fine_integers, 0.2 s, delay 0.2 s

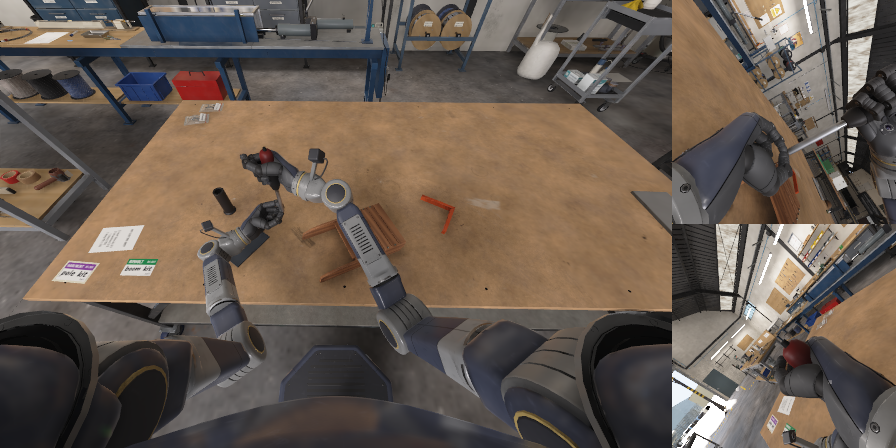R 504 222 347, -23 97 1, 97 23 6, 0, tips 35 65 102, 20 39 67, 5 38 67, -9 33 63, -22 31 60. L 520 152 168, 0 -98 20, -100 0 0, 0, tips 18 -41 106, 19 -53 108, 7 -45 63, -10 -43 56, -22 -42 51. Base. Head 0 55. Camera 106 1 699, 57 0 -82, 0 -100 0
50363,22245,34693,-9936,-13411,-10843,0,3475,6522,10197,2031,3912,6679,540,3763,6687,-948,3295,6290,-2178,3147,6032,51997,15181,16839,10625,-10623,12923,0,1754,-4092,10626,1942,-5276,10792,672,-4468,6259,-1030,-4288,5596,-2203,-4156,5109,0,0,0,-14,9582

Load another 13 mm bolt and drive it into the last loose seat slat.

50344,22268,34660,-9979,-13370,-10830,0,3448,6747,10055,2076,4615,5685,567,4370,5786,-1071,4202,5495,-2170,4039,4917,51999,15172,16269,10628,-10631,12920,0,1821,-4581,10336,1993,-4775,10497,671,-4454,6281,-1040,-4300,5556,-2136,-4074,5136,4,4,1,-17,9584
